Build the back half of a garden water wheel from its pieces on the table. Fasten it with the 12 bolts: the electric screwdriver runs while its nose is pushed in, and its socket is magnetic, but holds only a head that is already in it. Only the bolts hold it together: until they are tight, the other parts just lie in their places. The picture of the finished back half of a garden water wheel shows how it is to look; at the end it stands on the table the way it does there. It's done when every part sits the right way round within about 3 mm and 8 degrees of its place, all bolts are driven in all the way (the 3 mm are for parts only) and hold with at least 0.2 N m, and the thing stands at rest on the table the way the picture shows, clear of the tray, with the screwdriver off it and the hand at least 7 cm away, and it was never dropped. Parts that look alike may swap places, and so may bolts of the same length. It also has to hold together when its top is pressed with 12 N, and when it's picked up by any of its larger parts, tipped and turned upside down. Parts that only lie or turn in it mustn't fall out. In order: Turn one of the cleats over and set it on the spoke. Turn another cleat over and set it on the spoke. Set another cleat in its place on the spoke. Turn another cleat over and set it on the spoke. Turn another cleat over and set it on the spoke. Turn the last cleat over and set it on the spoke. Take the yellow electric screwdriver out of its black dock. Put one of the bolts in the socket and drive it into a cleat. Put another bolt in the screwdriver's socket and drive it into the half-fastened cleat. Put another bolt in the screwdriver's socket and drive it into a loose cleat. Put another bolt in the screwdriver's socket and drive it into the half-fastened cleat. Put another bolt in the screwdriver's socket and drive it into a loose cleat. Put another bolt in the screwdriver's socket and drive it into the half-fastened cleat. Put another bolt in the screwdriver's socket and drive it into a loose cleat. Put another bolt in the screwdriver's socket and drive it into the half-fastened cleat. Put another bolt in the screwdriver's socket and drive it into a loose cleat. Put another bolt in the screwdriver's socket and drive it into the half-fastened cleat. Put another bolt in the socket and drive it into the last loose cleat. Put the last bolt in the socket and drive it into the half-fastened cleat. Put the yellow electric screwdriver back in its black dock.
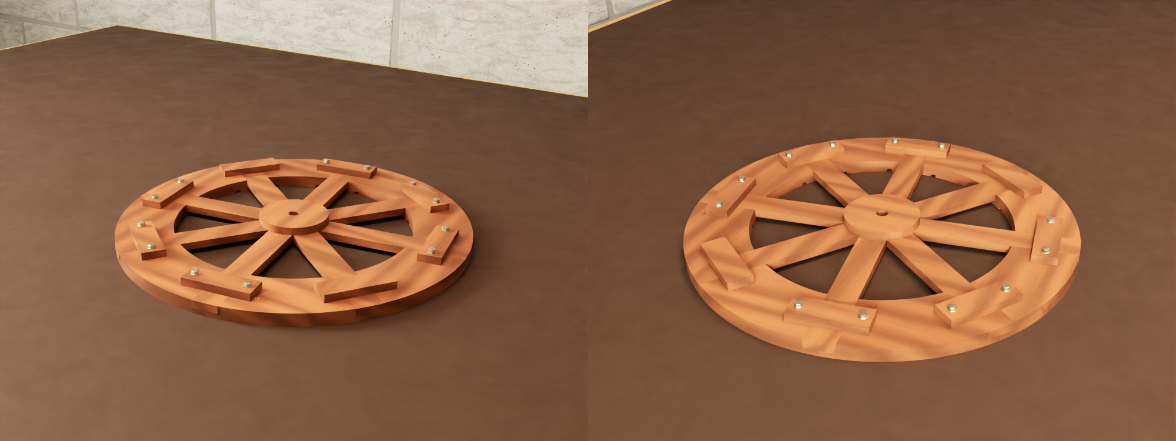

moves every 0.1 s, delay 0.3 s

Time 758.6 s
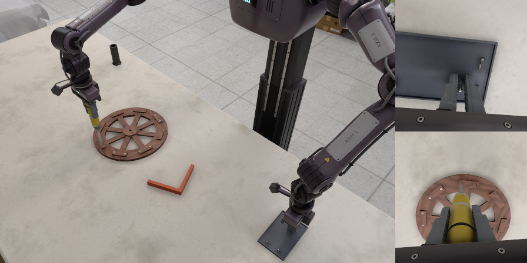C545 R404697477500600500428500569029e447604532 L574743388500600500566500575009e616612403

R501505502
R501505502
R500505501
hold
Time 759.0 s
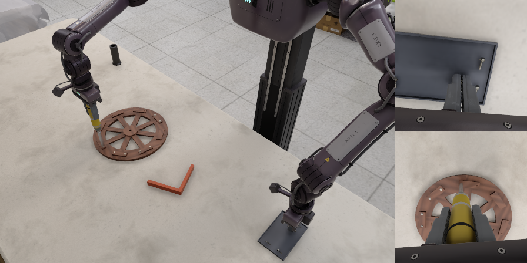C545 R404699477500600500428500569029e448605531 L574743388500600500566500575001e616612403

hold
hold
R501504502
hold
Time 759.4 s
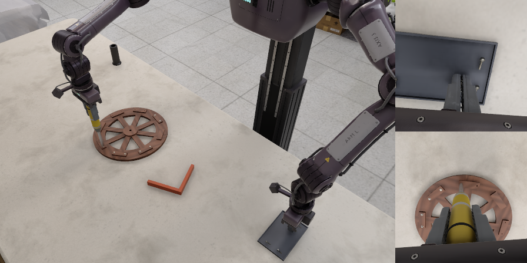C545 R404699476501600501428500569029e448606529 L574743388500600500566500575001e616612403

L500497501
L500495501
L499490500
L499486501
